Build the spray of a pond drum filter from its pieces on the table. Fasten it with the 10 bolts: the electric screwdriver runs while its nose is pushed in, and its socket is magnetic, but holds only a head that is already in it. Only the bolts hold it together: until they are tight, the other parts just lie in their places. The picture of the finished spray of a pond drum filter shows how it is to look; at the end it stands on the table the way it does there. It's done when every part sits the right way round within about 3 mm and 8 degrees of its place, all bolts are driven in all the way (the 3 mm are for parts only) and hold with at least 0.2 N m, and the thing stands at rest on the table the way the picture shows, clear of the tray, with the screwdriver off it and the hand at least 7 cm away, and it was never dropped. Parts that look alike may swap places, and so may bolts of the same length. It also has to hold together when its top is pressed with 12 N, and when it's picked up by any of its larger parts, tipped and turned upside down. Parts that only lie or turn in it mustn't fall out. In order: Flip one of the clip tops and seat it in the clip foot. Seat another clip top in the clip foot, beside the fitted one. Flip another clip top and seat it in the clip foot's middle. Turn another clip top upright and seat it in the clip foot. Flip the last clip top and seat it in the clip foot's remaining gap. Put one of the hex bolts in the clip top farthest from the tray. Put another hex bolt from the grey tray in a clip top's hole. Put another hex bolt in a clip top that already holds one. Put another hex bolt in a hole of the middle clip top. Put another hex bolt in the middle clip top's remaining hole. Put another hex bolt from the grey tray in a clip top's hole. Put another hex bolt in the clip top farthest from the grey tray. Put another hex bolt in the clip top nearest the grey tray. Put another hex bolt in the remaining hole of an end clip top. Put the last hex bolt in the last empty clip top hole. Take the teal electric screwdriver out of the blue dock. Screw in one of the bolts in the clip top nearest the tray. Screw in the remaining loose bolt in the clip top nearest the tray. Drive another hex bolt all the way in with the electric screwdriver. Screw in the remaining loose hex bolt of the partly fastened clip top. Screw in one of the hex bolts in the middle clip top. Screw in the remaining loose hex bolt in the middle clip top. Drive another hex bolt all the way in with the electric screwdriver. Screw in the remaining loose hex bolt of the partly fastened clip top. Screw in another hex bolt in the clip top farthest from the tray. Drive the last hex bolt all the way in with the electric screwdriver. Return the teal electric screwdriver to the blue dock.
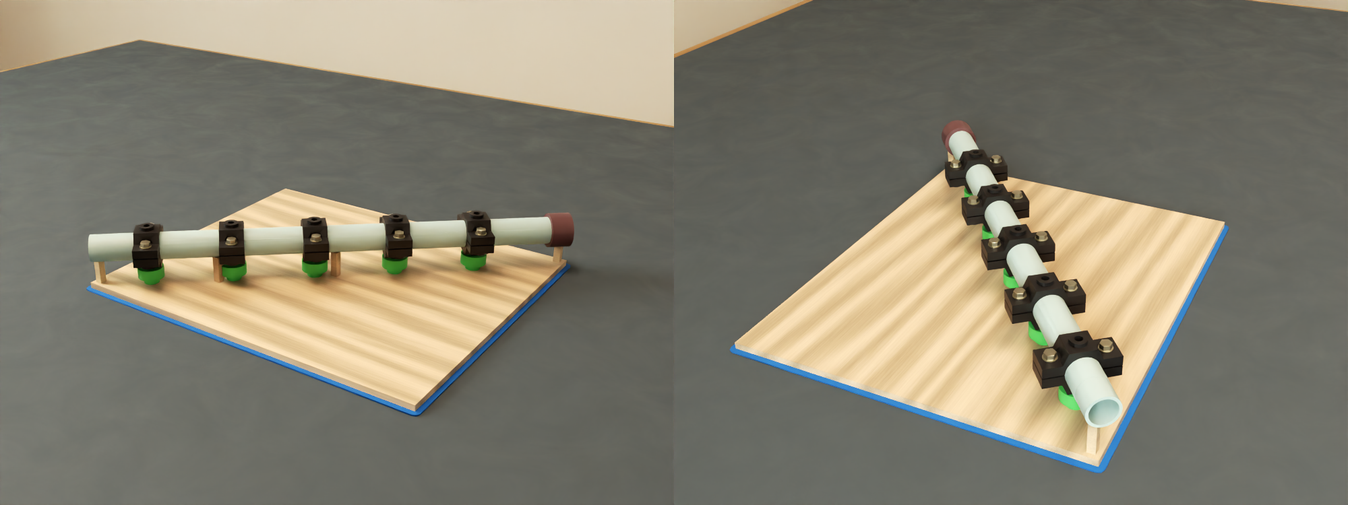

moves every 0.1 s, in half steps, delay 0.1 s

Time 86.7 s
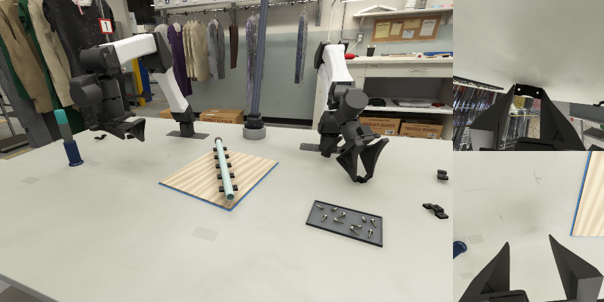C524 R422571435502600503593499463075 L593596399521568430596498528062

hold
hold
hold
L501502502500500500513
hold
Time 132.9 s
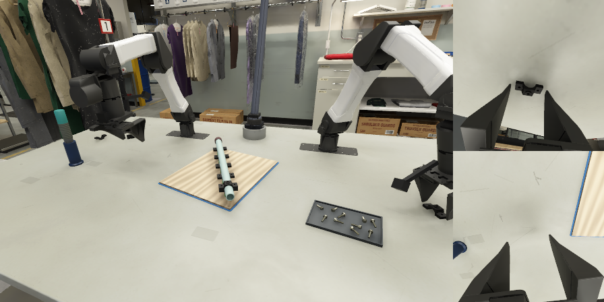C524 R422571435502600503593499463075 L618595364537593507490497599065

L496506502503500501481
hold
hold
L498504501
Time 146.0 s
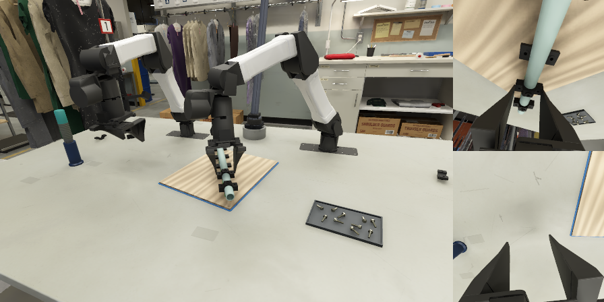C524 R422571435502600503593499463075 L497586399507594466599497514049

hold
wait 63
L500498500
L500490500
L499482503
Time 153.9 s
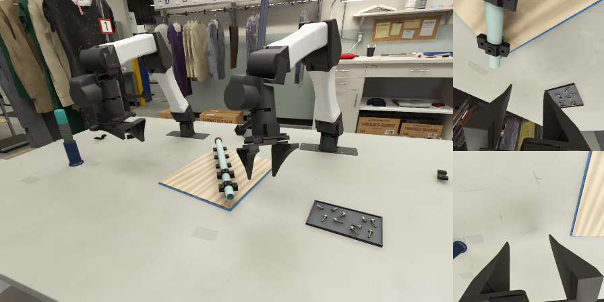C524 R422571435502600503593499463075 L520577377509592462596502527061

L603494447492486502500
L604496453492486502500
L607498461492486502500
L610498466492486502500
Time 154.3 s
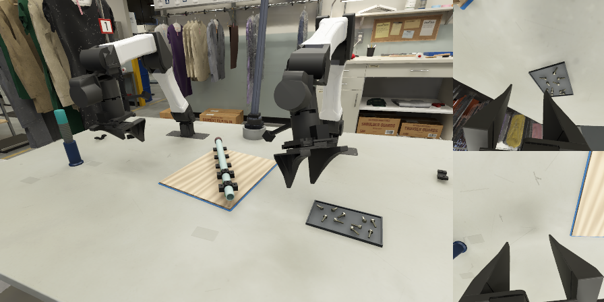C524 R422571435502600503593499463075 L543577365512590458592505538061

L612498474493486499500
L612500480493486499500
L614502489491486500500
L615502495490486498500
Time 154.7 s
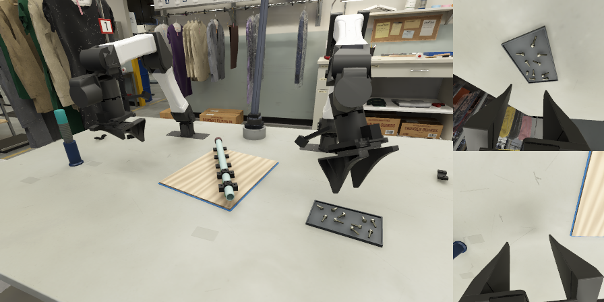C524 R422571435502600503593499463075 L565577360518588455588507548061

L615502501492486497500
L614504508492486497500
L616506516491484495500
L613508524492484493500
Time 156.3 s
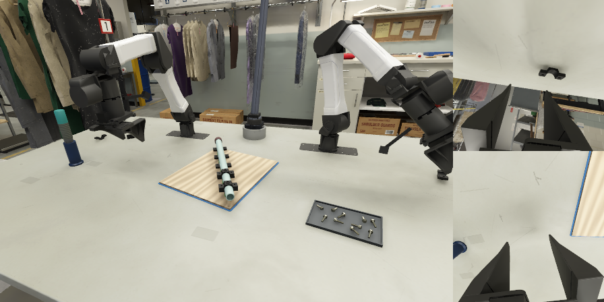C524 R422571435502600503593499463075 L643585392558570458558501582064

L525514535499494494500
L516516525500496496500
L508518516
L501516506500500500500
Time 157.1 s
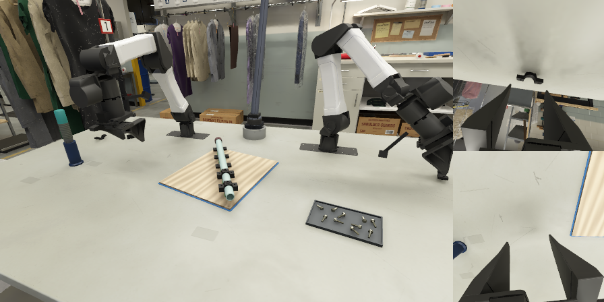C524 R422571435502600503593499463075 L648590399563568461553499585064

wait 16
L498508501
L497514499500498500500
L497522499
L497524499
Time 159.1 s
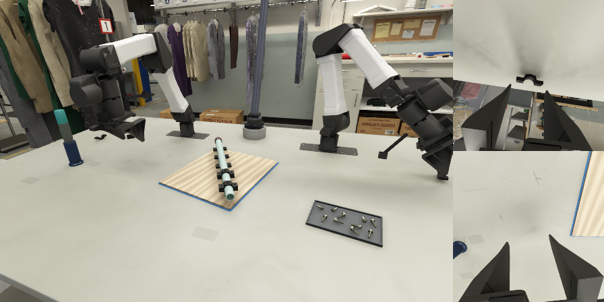C524 R422571435502600503593499463075 L648591399563568462553499585064

L497520499
L499516498
L500514500
L498510501
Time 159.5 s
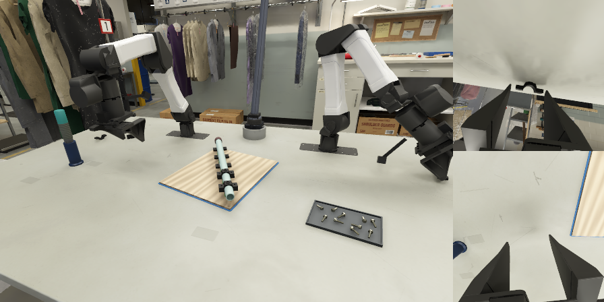C524 R422571435502600503593499463075 L648594399563568462553499585064

hold
hold
L501504502503498501482
hold
L500502500500500500500
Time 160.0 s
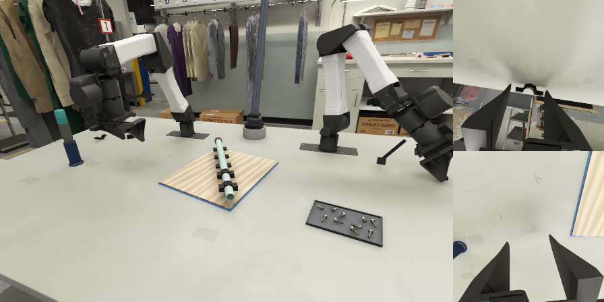C524 R422571435502600503593499463075 L648595399563568462553499585064

L499500498500500500496
hold
L500500500500500500495
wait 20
L499496498
L501488497
L502480499499500498500
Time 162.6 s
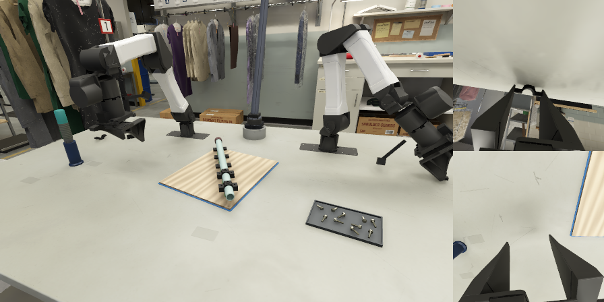C524 R422571435502600503593499463075 L648595399563568463553498585049

L502474495
L499476494499502503500
L491484491503504512500
L480484485509506520500
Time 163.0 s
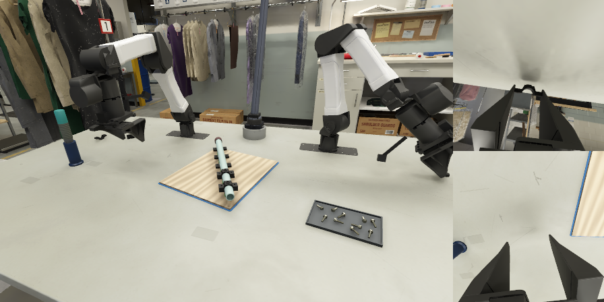C524 R422571435502600503593499463075 L648592399562569463553498585049

L473476484513508527500
L464472488519508535500
L450472497524508542500
L445480506528508546500
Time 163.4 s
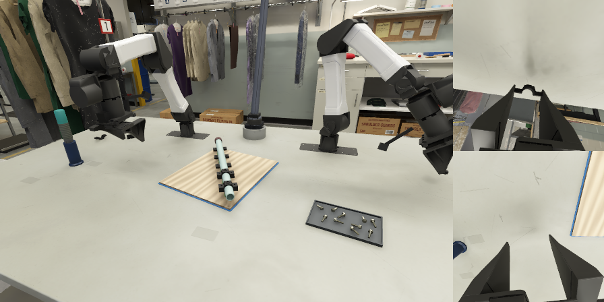C524 R422571435502600503593499463075 L642588397547582466557501582049

L444490513531506547500
L446502517535502546500
L452510520536500543500
L457514520537500542500
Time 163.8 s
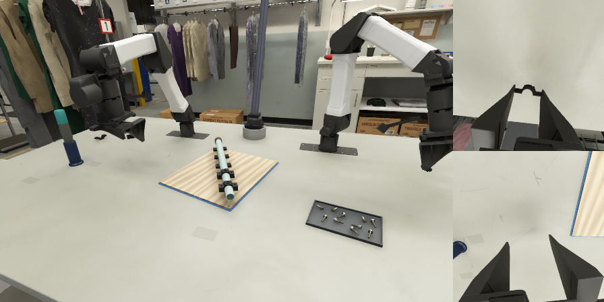C524 R422571435502600503593499463075 L631586399517597484559503581049

L456512519537498542500
L459508517536496538500
L463504515534496535500
L470502512530496530500
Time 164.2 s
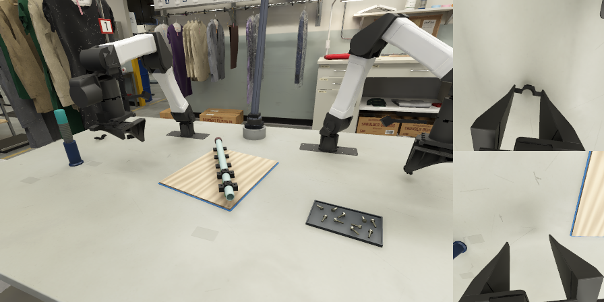C524 R422571435502600503593499463075 L622588403488599509558499582049

L476502509525496526500
L480500505521496521500
L484500503517498517500
L489502501512498512500
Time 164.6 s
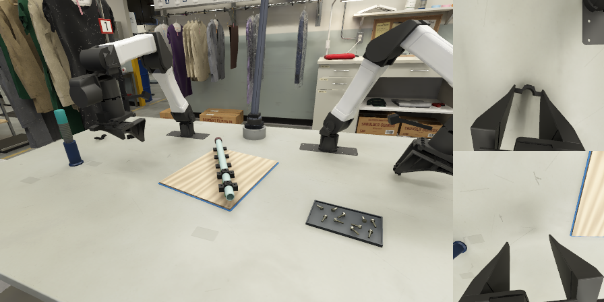C524 R422571435502600503593499463075 L618589405469592526556495583049

L492504502508498507500
L496506500504500505500
L496508502
L498510501
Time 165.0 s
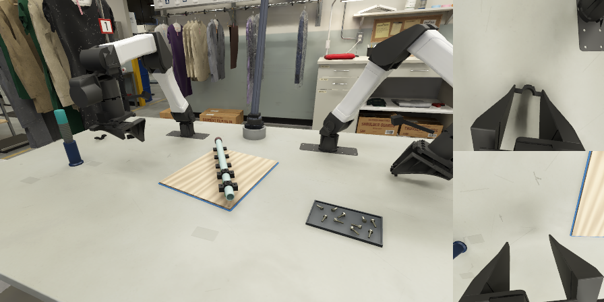C524 R422571435502600503593499463075 L616589406464588531556494583049

hold
hold
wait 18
L498506501502500499500
L501510502502502499500
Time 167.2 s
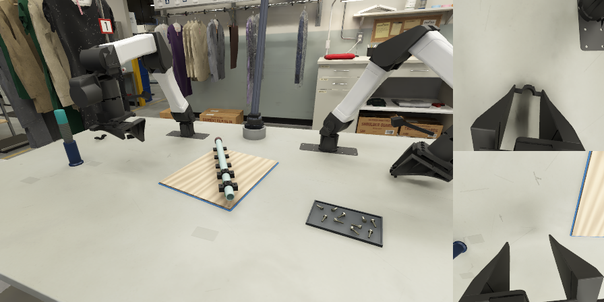C524 R422571435502600503593499463075 L616590406464588531556494583049

L501514502
L498514501503500501514
L498512501
L499508503501500502495
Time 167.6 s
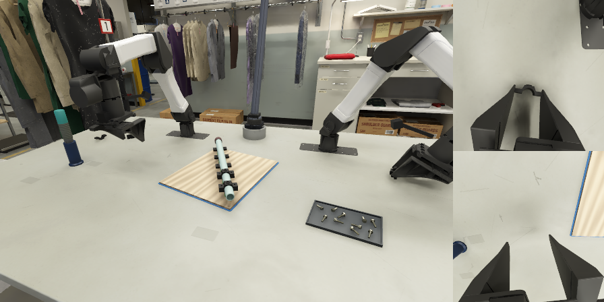C524 R422571435502600503593499463075 L617592406464588531556493583055

hold
hold
hold
L498504501500500500514
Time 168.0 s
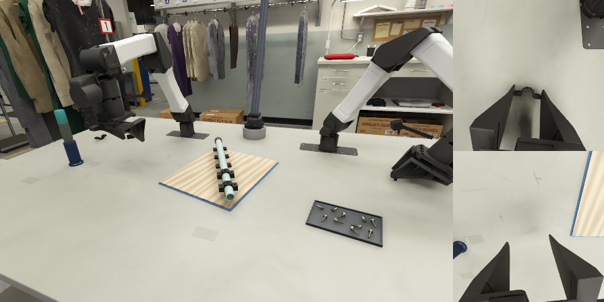C524 R422571435502600503593499463075 L617592406464588532556493583050

hold
hold
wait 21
L500498500497502495500
L498494501493502486500
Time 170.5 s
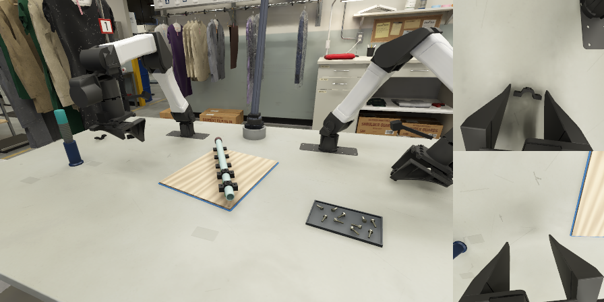C524 R422571435502600503593499463075 L616593406464588532556493583064

L500494500486504476500
L500496500480504467500
L502500499473504462500
L504502498469502457500
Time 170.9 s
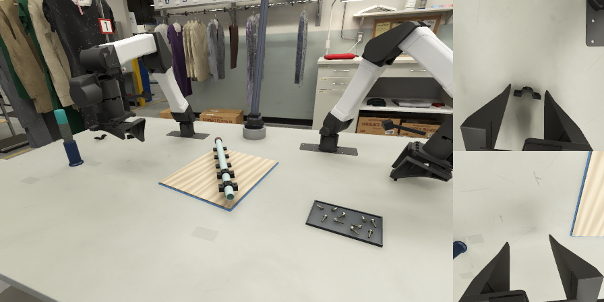C524 R422571435502600503593499463075 L616592406478594525557491582064

L505502497467502454500
L504504498467502454500
L504504498469504453500
L504504498470504455500
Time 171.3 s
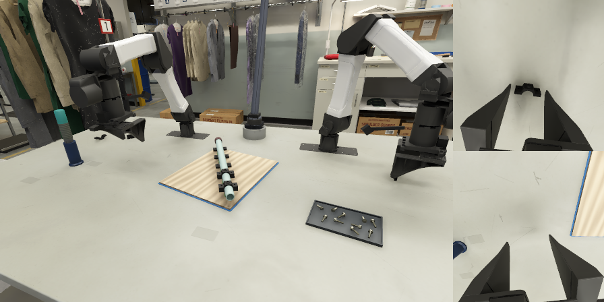C524 R422571435502600503593499463075 L617593406509600504556491583064

L505504496467502454500
L505502496467502454500
L503500496469502457500
L501498497470502463500
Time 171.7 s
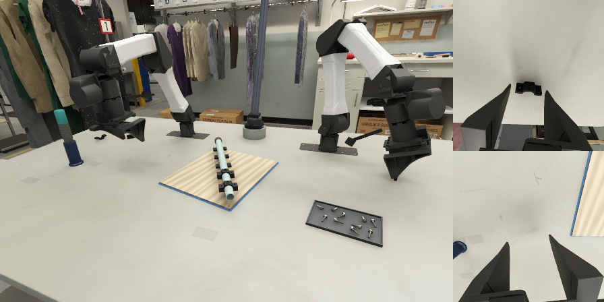C524 R422571435502600503593499463075 L618594405540590483555491583064

L502498499473500471500
L500498500476498476500
L500498500480498481500
L501498502485500487500
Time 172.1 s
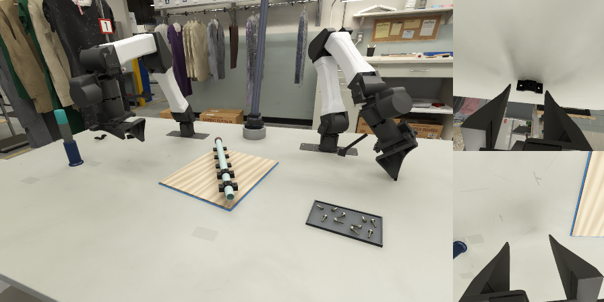C524 R422571435502600503593499463075 L619593404558574467554495584064

L501498502489500492500
L501498502493498494500
L498500501496500495500
L498500501496500497500
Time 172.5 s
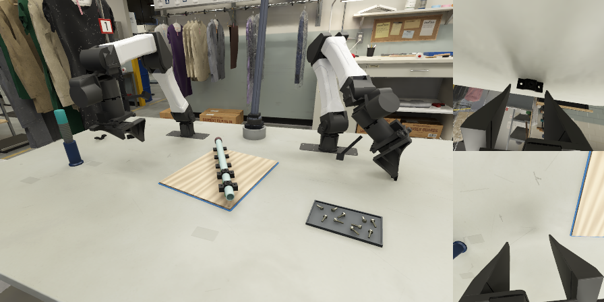C524 R422571435502600503593499463075 L619593404563567462553498585064

hold
hold
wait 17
L504504503
L506510504502498499500
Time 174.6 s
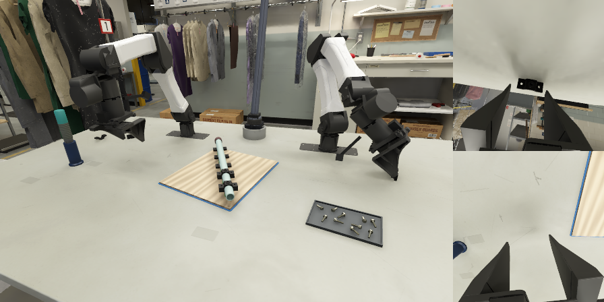C524 R422571435502600503593499463075 L619593404564566461553498585064

L506514504
L504514503
hold
L501506502
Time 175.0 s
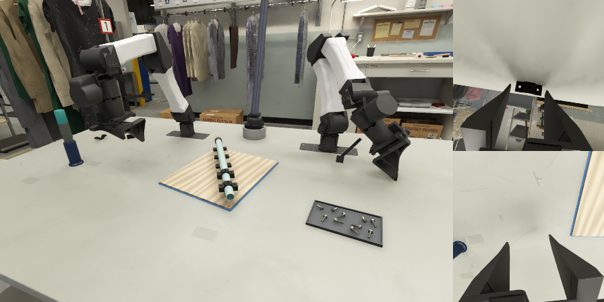C524 R422571435502600503593499463075 L620594404565566462553498585064

L503504501502500499481
hold
hold
L501502502
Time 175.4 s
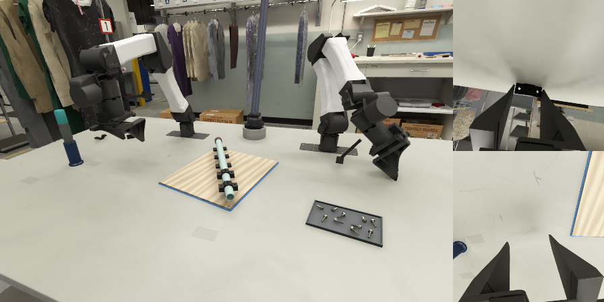C524 R422571435502600503593499463075 L620595404565566462553497585048

hold
L503502501500500500495
L501502502
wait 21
L501500502
L500494500
L499486498
L501478497497500499500
L499476494497500499500
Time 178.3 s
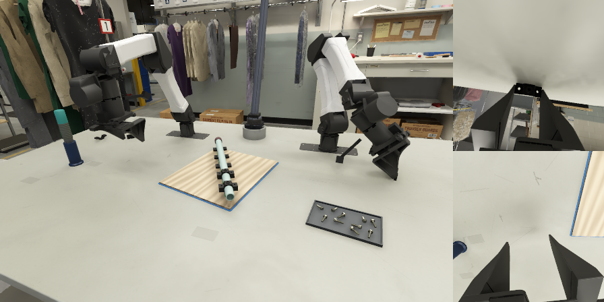C524 R422571435502600503593499463075 L619594405564567462553496585049

L489480492504508503500
L474488486511516508500
L458488482518524514500
L445484482521530517500
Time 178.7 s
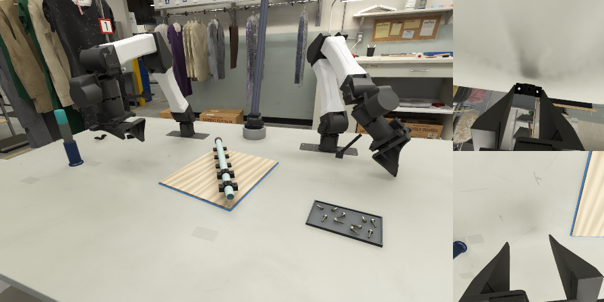C524 R422571435502600503593499463075 L617591403561569461557496582049

L431478484525538521500
L420474489532544525500
L419476496537544527500
L422484503541540525500
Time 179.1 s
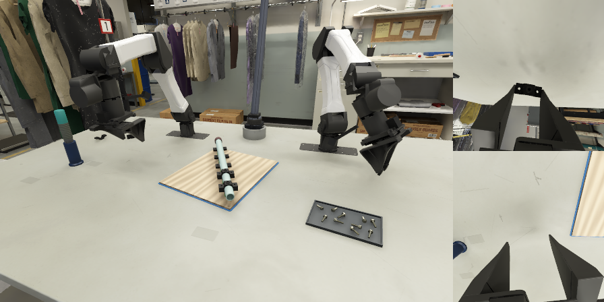C524 R422571435502600503593499463075 L604587400540583462577493564049

L427494514543536522500
L434502520547532520500
L441508525551528518500
L446512525550524516500
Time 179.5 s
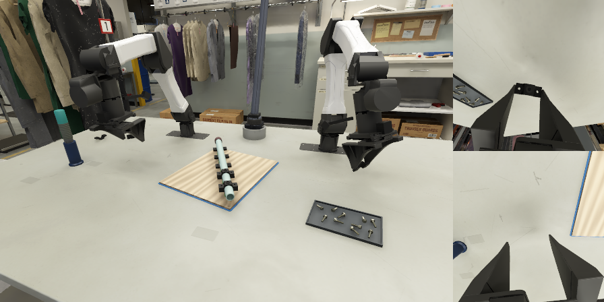C524 R422571435502600503593499463075 L590586403518597482591491540049

L449512528552520516500
L453512527551518514500
L456510525548516513500
L460508523542514514500
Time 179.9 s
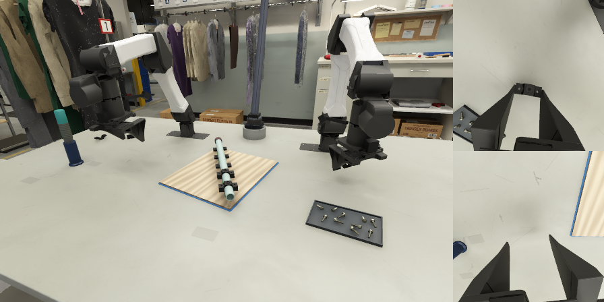C524 R422571435502600503593499463075 L580588408506599515597490523049

L466506518536510512500
L471504514530508508500
L478504510523506507500
L485504509518504505500
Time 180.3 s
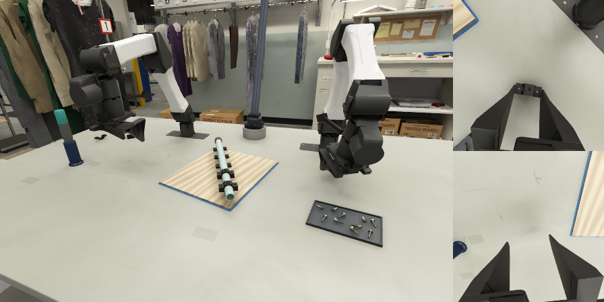C524 R422571435502600503593499463075 L574589412501593538599493515049

L489506505512502503500
L492506502507502501500
L496508502
L499508503
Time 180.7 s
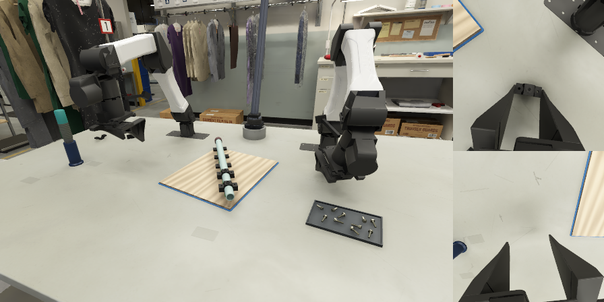C524 R422571435502600503593499463075 L571590413500588547599494512049

hold
L499504503
hold
hold
hold
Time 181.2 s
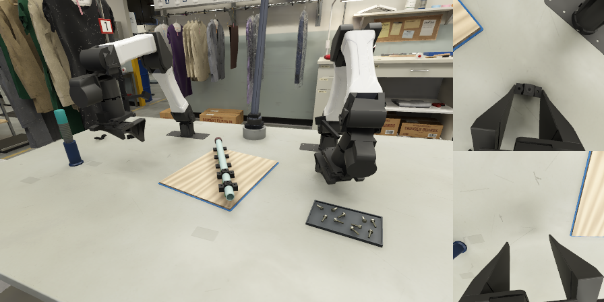C524 R422571435502600503593499463075 L571591413500588547599494512049

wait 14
L499502503503500501500
L501506502
L503510501503500501500
L503512501
L503514501500500500514
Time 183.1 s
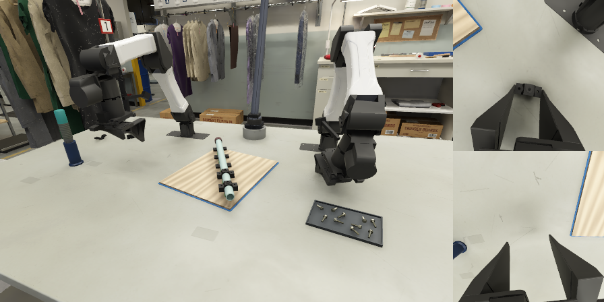C524 R422571435502600503593499463075 L571592413500588548599494512049

L501512502
L501508502502500499491
hold
hold
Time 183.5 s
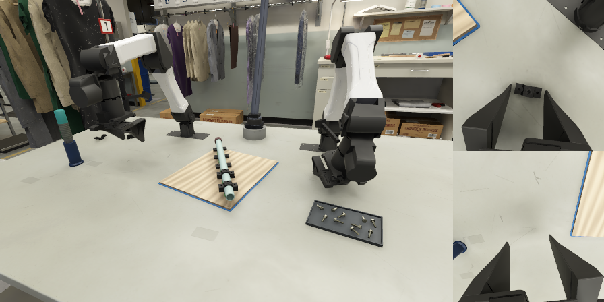C524 R422571435502600503593499463075 L571594414500588548599494511052

hold
L503502501500500500513
hold
hold
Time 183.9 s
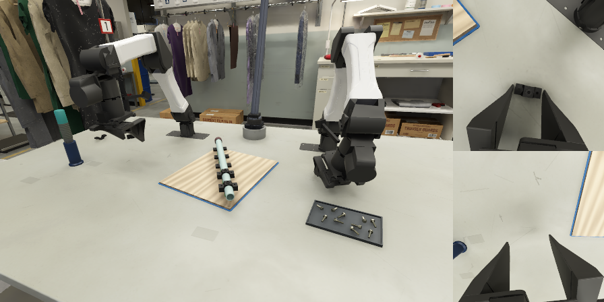C524 R422571435502600503593499463075 L572594413500588548599494512063

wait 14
L500498500495500498500
L501492502488502497500
L501492502476502496500
L500494500467502496500
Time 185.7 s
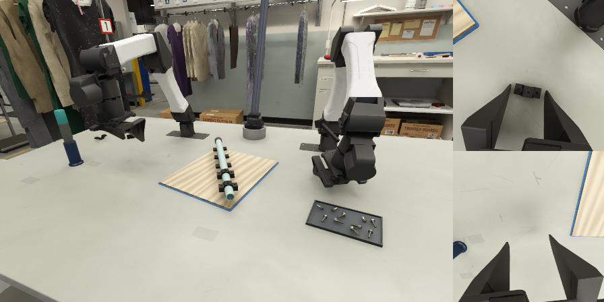C524 R422571435502600503593499463075 L572593414501589545599493512064

L499498498460502495500
L501498497454502495500
L501500497452502496500
L503502496452502496500
